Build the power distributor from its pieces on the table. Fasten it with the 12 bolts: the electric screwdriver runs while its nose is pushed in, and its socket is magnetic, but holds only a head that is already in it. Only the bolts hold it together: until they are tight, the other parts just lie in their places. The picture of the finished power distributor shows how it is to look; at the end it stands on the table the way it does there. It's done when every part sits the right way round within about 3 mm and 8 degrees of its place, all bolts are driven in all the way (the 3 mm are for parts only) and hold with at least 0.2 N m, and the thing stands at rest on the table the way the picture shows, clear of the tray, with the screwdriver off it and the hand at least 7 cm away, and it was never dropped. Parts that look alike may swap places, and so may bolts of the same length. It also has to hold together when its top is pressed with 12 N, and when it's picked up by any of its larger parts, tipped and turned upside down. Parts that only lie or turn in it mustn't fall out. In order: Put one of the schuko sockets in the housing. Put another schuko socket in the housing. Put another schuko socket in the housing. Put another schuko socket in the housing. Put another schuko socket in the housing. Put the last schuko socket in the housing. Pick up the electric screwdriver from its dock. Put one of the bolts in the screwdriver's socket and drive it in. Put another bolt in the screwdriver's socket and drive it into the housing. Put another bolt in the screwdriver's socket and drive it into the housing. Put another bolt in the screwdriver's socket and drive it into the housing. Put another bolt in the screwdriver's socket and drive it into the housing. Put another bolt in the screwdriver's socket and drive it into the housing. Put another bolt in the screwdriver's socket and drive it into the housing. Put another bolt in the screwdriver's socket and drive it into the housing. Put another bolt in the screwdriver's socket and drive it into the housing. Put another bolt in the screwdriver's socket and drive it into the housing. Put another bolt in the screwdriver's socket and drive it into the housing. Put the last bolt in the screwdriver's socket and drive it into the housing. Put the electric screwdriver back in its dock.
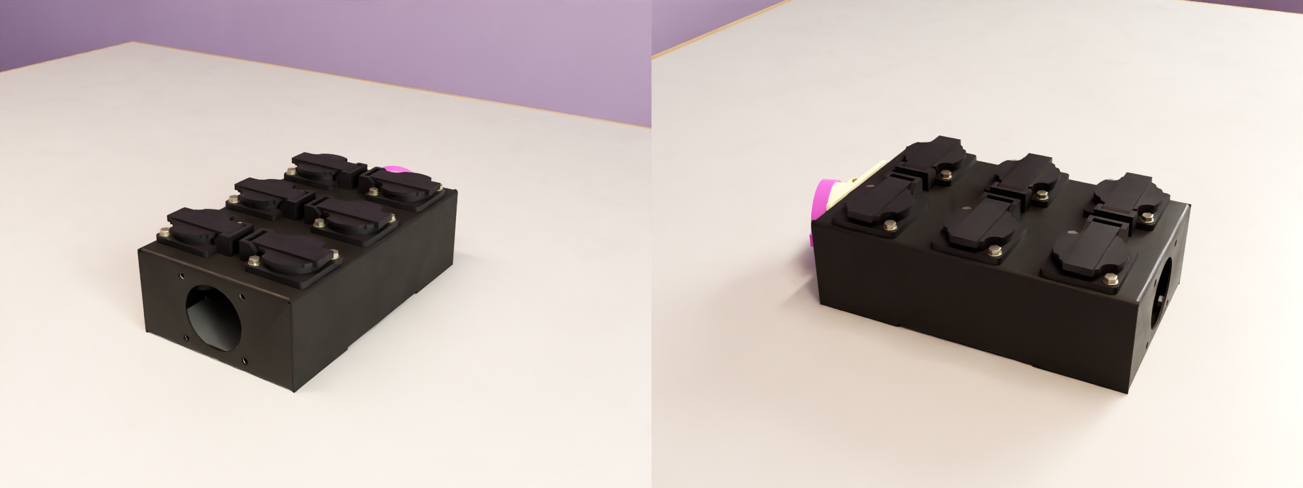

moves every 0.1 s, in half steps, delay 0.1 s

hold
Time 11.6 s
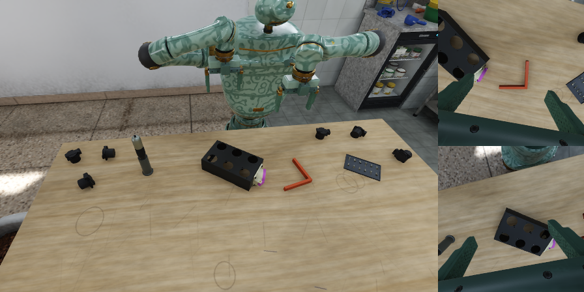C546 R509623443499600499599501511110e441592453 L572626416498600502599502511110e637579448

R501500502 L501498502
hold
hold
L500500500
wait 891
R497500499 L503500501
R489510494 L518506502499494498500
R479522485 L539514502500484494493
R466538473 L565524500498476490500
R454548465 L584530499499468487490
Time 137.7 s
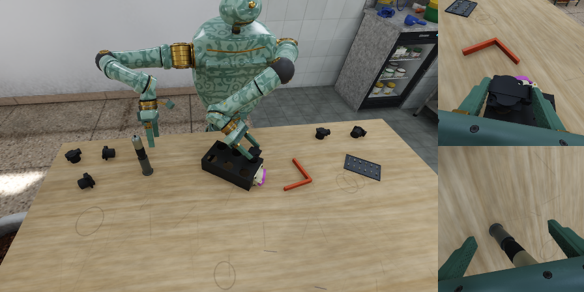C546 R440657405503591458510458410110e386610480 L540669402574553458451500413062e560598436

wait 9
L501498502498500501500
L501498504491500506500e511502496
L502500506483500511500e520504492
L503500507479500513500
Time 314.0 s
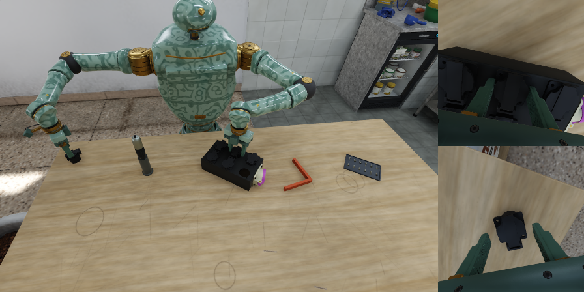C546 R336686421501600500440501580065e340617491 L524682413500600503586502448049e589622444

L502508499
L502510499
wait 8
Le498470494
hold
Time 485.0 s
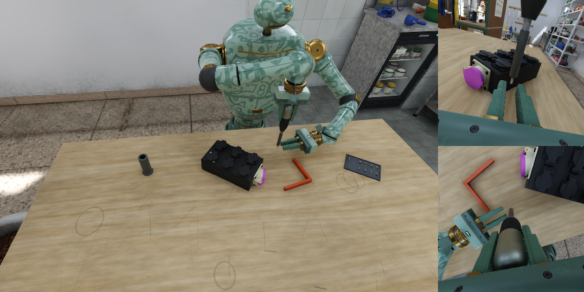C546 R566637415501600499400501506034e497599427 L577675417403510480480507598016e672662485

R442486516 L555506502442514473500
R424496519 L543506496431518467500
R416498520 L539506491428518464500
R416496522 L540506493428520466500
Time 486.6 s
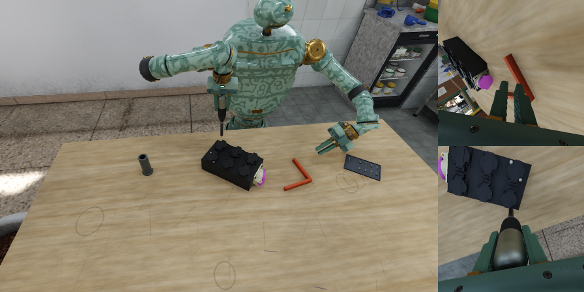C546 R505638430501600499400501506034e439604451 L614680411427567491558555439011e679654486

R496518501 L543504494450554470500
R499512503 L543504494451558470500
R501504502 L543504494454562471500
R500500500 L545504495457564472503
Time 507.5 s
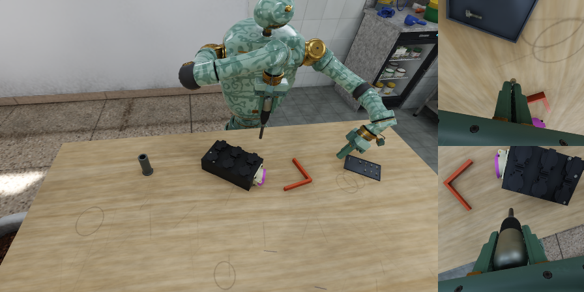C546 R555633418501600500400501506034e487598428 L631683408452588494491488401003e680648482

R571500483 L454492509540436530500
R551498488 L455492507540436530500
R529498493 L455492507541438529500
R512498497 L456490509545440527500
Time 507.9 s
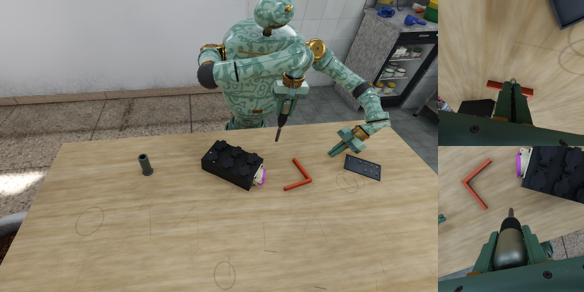C546 R566633416501600500400501506034e498597427 L623682409439579492532516407003e681649484

L456490509548442528500
L458490508551446531500
L458492508554448533500
L458490508555448530500
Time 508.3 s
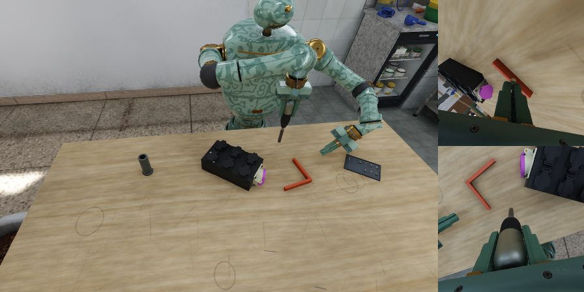C546 R567633415501600499400501506034e498597427 L614681411427567491557555439003e681649485

L456490509555450530500
L458490508556452532500
L458492508560456532500
L458492508563460533500
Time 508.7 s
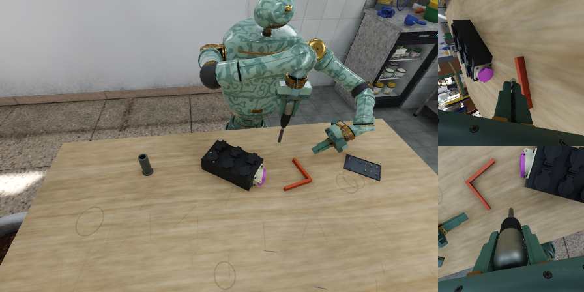C546 R567633415501600499400501506034e498597427 L606679412417554488555583490003e681650486

L458490508564462533500
L457490511564464533500
L459490510563468533500
L460492507562470531500
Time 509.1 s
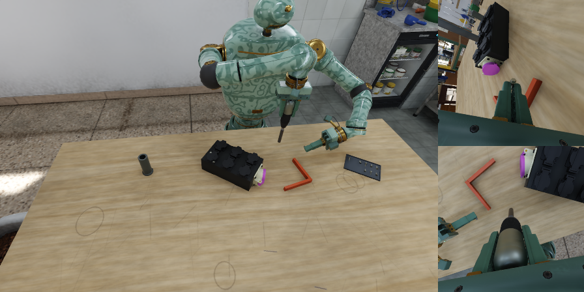C546 R567633415501600499400501506034e498597427 L596678414409539486529585544003e680652486

L464492506561474530500
L466490507559478528500
L469490508556482527500
L467492509556486527500
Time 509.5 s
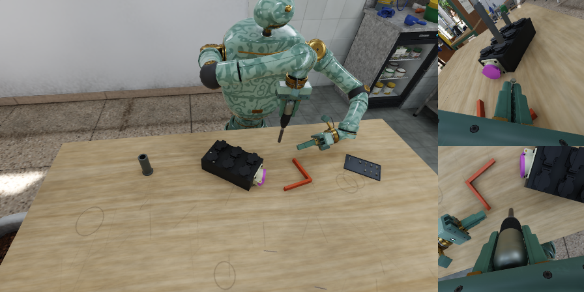C546 R567633415501600499400501506034e498597427 L589677415405525483501560580003e678654486

L466492507556488527500
L468492506556486527500e485522500
L465492503551486525500e480528504
Re502508499 L460492503543490522500e475532501
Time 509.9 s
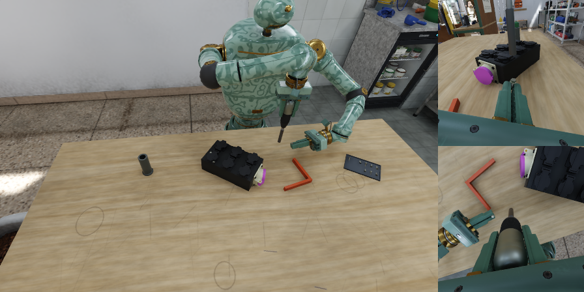C546 R567633415501600499400501506034e498597427 L582675417403513481484521596003e675659485

L456494498529494514500
L453498495516496507500
L455498494507498502500
L459498495503498501500
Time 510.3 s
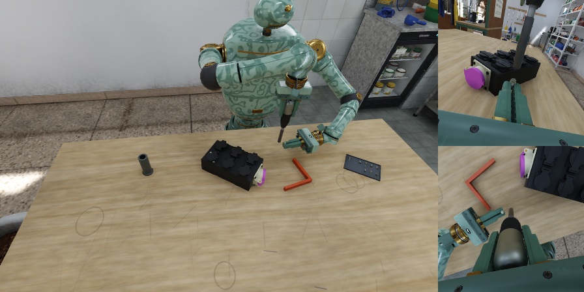C546 R567633415501600499400501506034e499598427 L572675416403508479479500598003e670663482

L473498498
hold
L498498501
hold
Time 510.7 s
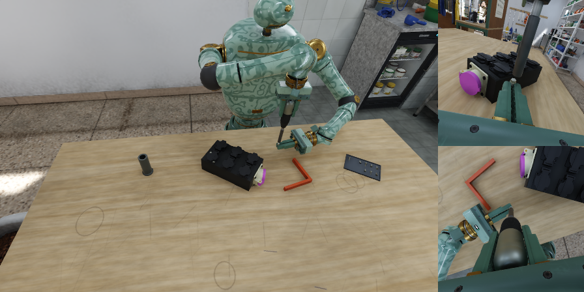C546 R567633415501600499400501506034e499598427 L567674415403507478478500598003e668663480

hold
hold
L501498502
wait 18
R499502498
R499506496
R497508497
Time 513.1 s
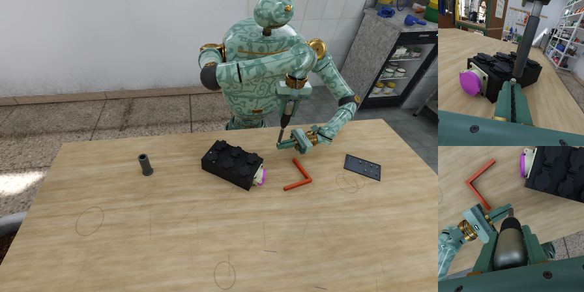C546 R567634415501600499400501506034e499599427 L568674415403507478478500598003e668663480

R498508501
R501508502
R501508502
R501510502
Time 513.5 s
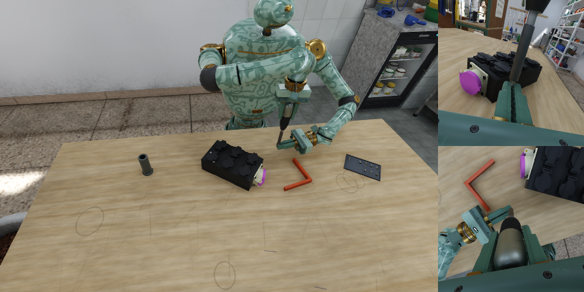C546 R567636415501600500400501506034e498600426 L568675415403508478478500598003e668663480

hold
hold
R498506501
hold
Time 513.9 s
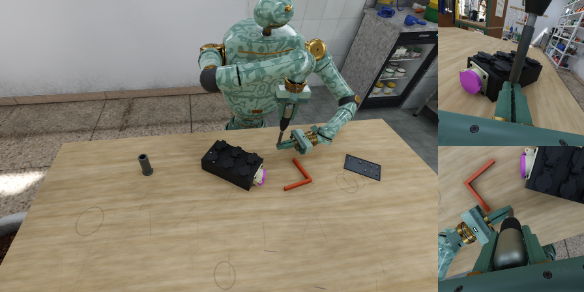C546 R567637415501600499400501506034e498600426 L568675415403508478478500598002e668663480

hold
R499506503
R501506502
hold
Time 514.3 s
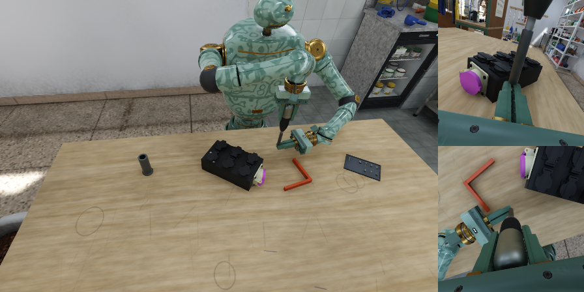C546 R567638415501600499400501506034e498601426 L568675415403508478478500598002e668663480

hold
R499506503
hold
R498506501
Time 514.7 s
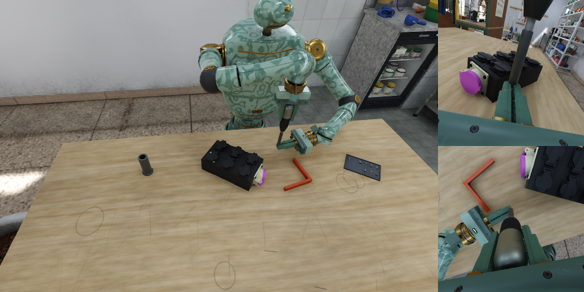C546 R567638415501600499400501505034e498601426 L568675415403508478478500598003e668663480

R500506500
hold
R501506502
hold
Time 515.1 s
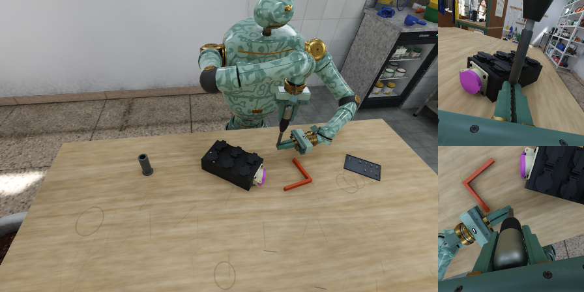C546 R567638415501600499400501505034e498601426 L568675415403508479478500598003e668663480

hold
hold
L498494501501500502506
hold
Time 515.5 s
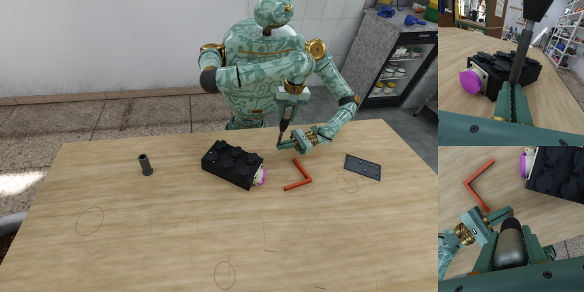C546 R567638415501600499400501505034e498601426 L568675415403508478478500598004e668663480

Re487446511
hold
hold
hold
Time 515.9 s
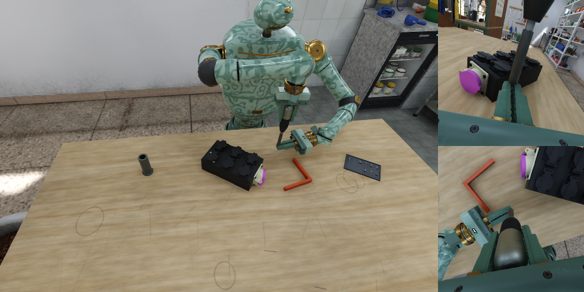C546 R567638415501600499400501505034e497594428 L567675415403508479479499598004e669664479

hold
hold
hold
hold
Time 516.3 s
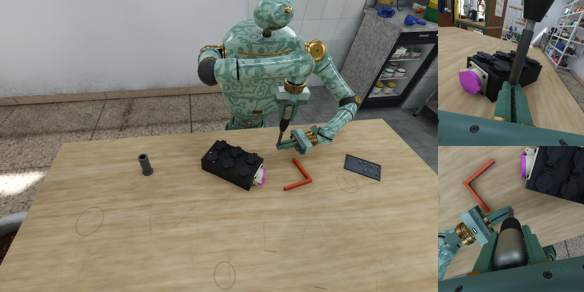C546 R567638415501600499400501505034e497594428 L567675415403508479478499598004e669664479

hold
L501496502
L501494502
hold
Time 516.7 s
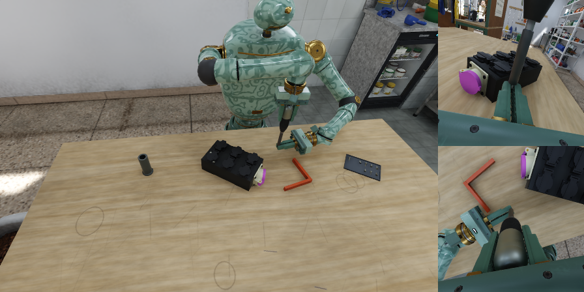C546 R567638415502600499400502505034e497594428 L567675415403508479479499598004e669664479

hold
hold
hold
hold
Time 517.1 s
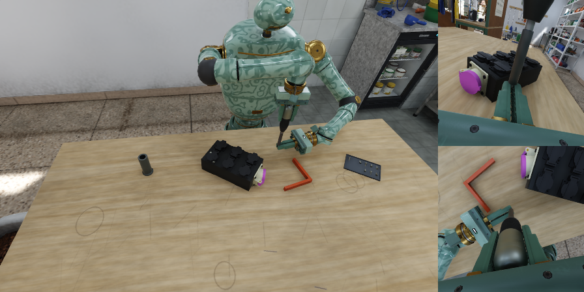C546 R567638415501600499400501505034e497594428 L568675415403509479478499598004e669663479

L500494500
hold
hold
hold
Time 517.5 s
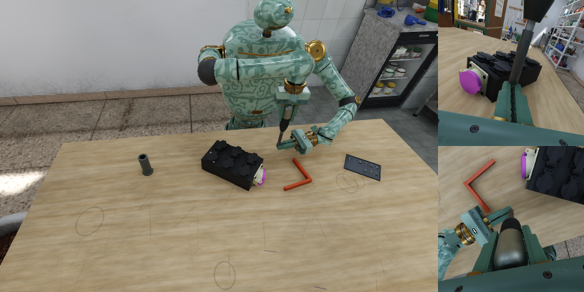C546 R567638415501600499400502506034e497594428 L568675415403508479479499598004e669664479

hold
hold
hold
L500496500498500501514
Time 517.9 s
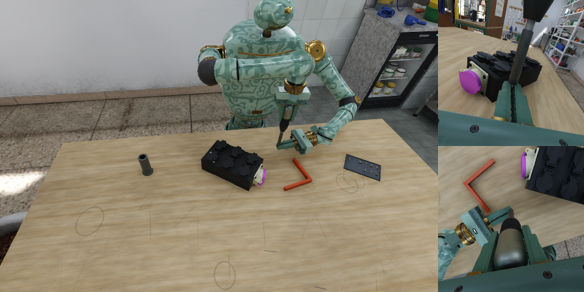C546 R567638415502600499400502505034e497594428 L568675415403508479479499598004e669664479

L498496501498500501512
hold
hold
L506502504
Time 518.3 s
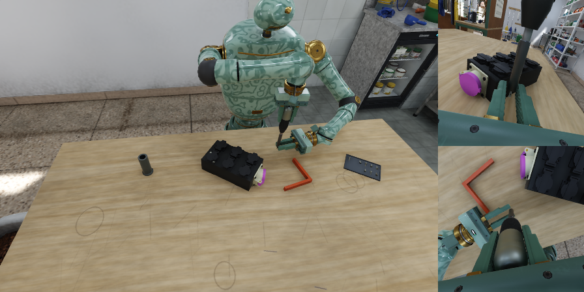C546 R567639415501600499400501506034e497594428 L567674415403507479479500598016e668664479

L522502506
R496494501 L542504509497500499500
R488482503 L560504511484504491500
R474474504 L569506511467508483500
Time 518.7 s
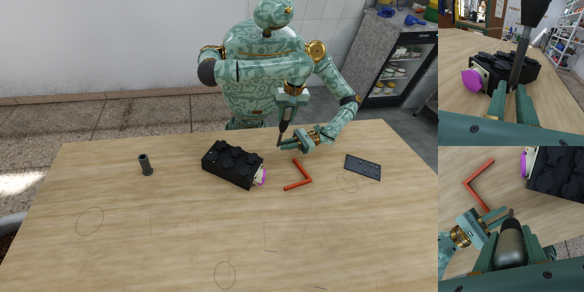C546 R566639415501600500400501506034e496594428 L574675416403508479479502598016e672662484

R446480504 L561506506449512475500
R422490505 L550508502436516469500
R409496504 L542508498430518465500
R407496504 L542506498428520466500
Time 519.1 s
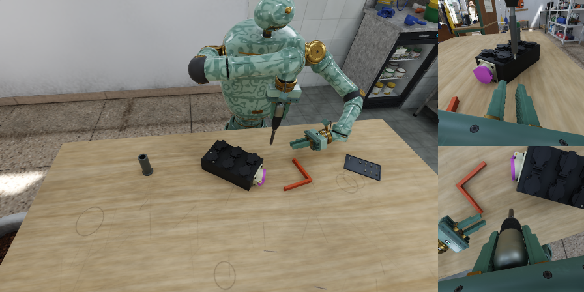C546 R554636415502600499400502506034e481593430 L586676417404520482492543590016e677659488

R410496506 L544504498429522468500
R410496507 L545506499431524467496
R409496508 L543506500433530466500
R408496506 L543504500435534466500
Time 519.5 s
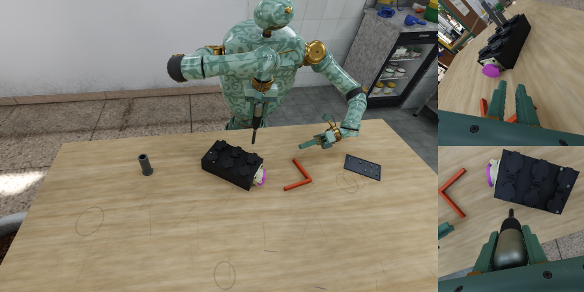C546 R534636416502600499400502506034e464594435 L596678416408535484520580556012e680656489

R408496506 L542504498437534467500
R412496505 L542506498437534467500
R422500505 L544506498437538467500
R437506503 L545506499440542468503
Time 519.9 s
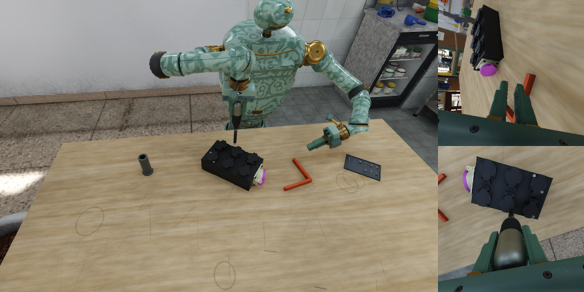C546 R514636417502600499400502506034e448595445 L606679415416552487553585499012e681654490

R460514503 L545506499443546469500
R479522502 L545504499444550468497
R492522501 L545504499447550469500
R498518501 L547504499447550469500
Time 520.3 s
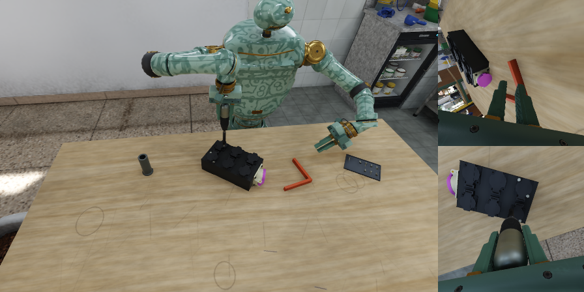C546 R508640417501600499400501506034e444598448 L615679415424565491561564453010e682652489

L547504499449552469500
L545504499451556470500
R501496502 L545504499454560471500
L545504499459562471500
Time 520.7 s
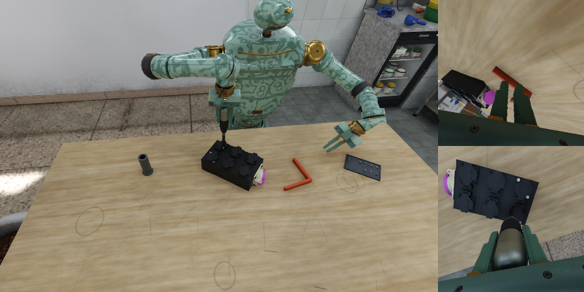C546 R508642417501600499400501506034e444599448 L624680415437577492543527414010e682651489

L545504499460562470500
L547504499460564470500
L547504499461566472500
L547504499466566473500
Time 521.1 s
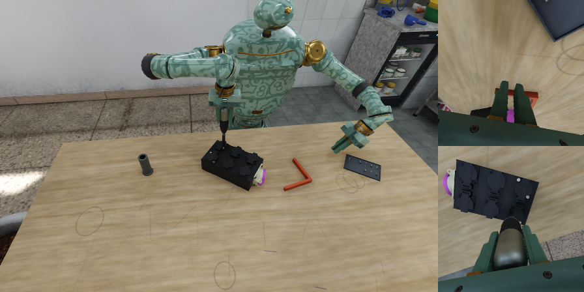C546 R508642417501600499400501506034e444599448 L634681414451587494500493400010e682650487

L548504501470568473500
L548502501473570474500
L546502501475572475500
L548502501477572475500
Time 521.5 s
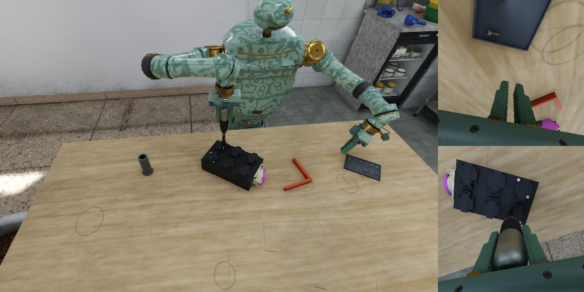C546 R508642417501600499400501506034e444599448 L644682415465594495449477417010e682649485

L545502499480572476500e493506492
L543502500482568477500
L541504501487564479500
L539502502491562482500
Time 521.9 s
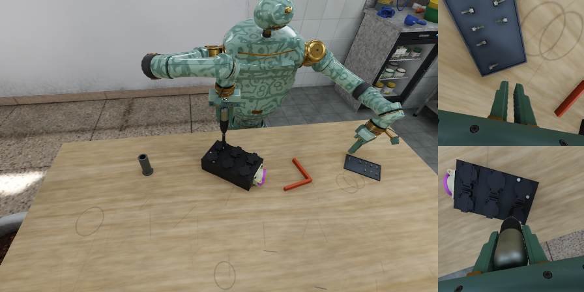C546 R508642417501600499400501506034e444599448 L654683415481598496409481463010e681650484

L537500501493562483500
L537500501495562483500
L537500501495562483500
L536504499495558483500
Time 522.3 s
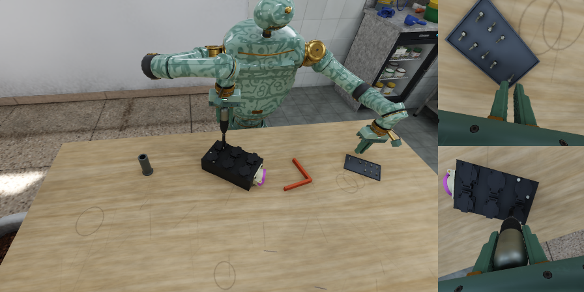C546 R508642417501600499400501506034e444599448 L661683415491600499400491503010e680650482

L532514498496548484500e496508501
L523524499497538488500
L515534500499524492500
L507540502499512496500
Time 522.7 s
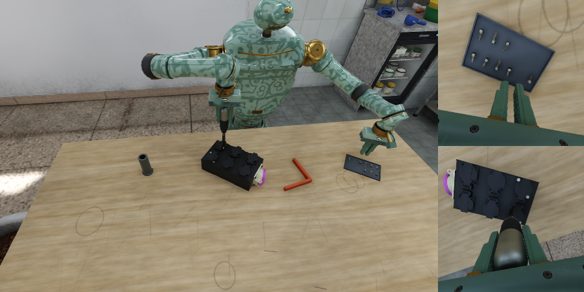C546 R508642417501600499400501506034e444599448 L667687415500600498406501535010e678654483

L501538502
L500530500
L500516500
hold
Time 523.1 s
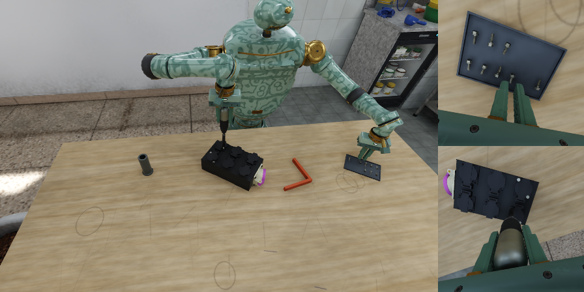C546 R508642417501600499400501506034e444599448 L668695414501600497408502538010e676658484

hold
hold
hold
hold
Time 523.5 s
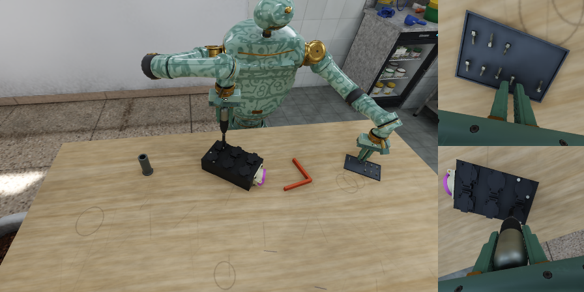C546 R508642417501600499400501506034e444599448 L668695415501600497408502538010e676658484

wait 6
L498502501
L500504500500498500500
L500504500
L500506500
L498508501
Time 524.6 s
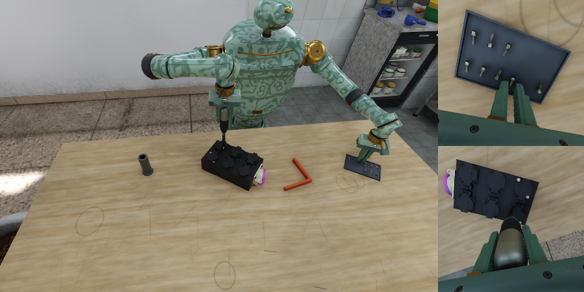C546 R508642417501600499400501506034e444599448 L668696414501600497407502537010e675659484

L498508501
L501506502
L501506502
L501504502
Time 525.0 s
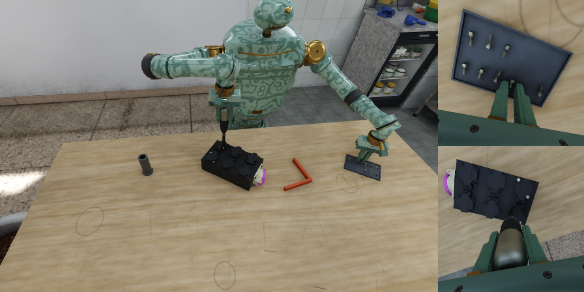C546 R508642417501600499400501506034e444599448 L668698414501600497407502537010e675660484

hold
L500500500
hold
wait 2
Le527466504
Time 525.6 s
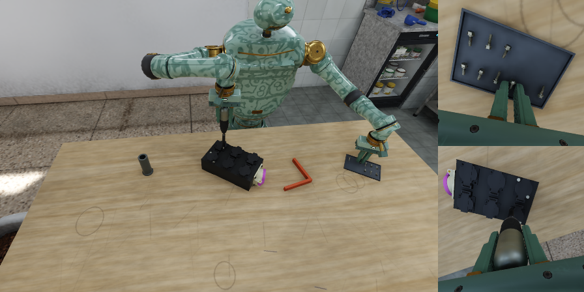C546 R508642417501600499400501506034e444599448 L668698414501600497407502537010e674660484

hold
L501500504500498500497
hold
hold
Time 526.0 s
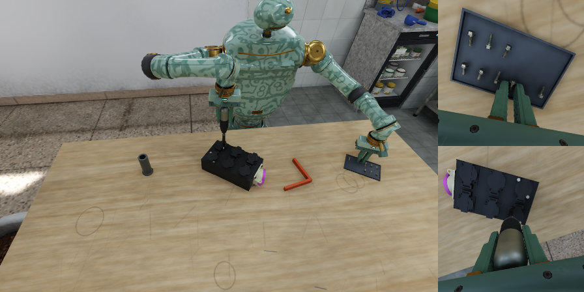C546 R508642417501600499400501506034e444599448 L668698414501600497407502537004e678655485

L500500500500500500497
hold
hold
hold
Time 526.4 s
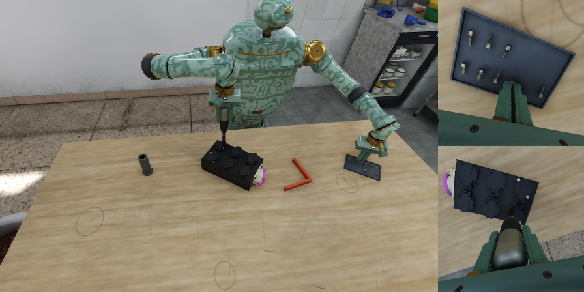C546 R508642417501600499400501506034e444599448 L668698414501600497407502537003e678655484

hold
L500500500500500500506
hold
hold
hold
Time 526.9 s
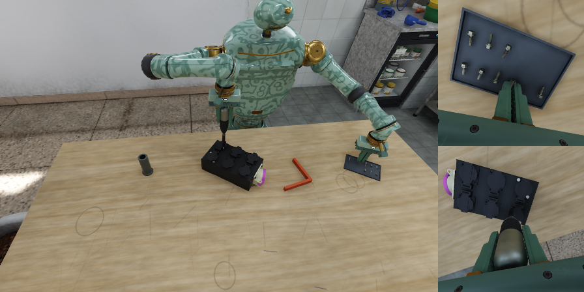C546 R508642417501600499400501506034e444599448 L668698414501600497407502537003e678655484

hold
hold
hold
hold
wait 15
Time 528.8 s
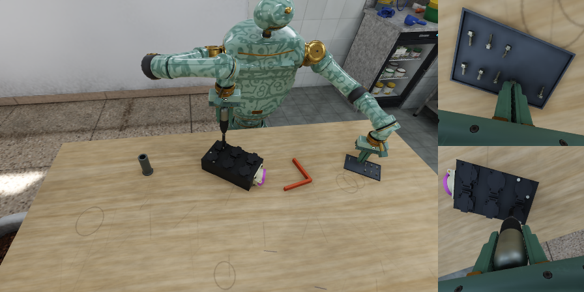C546 R508642417501600499400501506034e444599448 L668698414501600497407502537003e678655484

hold
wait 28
R500500500
R499502498
R499506498
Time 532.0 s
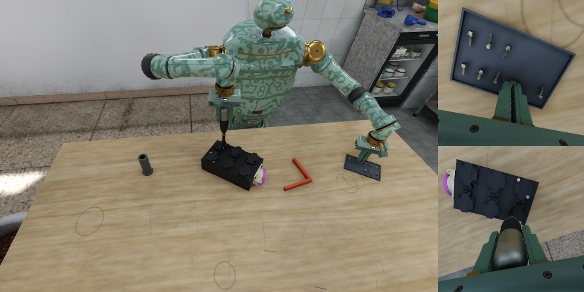C546 R508642417501600499400501506034e444599448 L668698414501600497407502537003e678655484

R500508500
R500508500
R498508501
R501508502500502500500
